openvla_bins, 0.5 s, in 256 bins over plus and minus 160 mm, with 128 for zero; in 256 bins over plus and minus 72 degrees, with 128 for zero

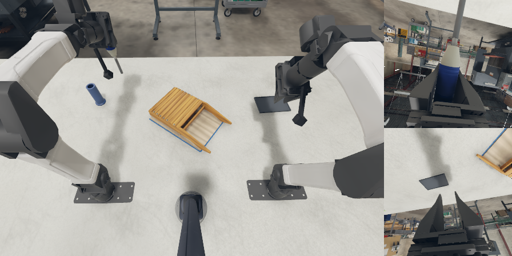R 293 -90 574, -1 13 99, -100 1 -1, 30. L -301 -317 643, 2 -56 83, -100 -2 2, 37. Camera 1392, 0 -55 -84

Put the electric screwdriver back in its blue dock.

128 128 128 128 128 128 102 39 147 111 127 114 107 89
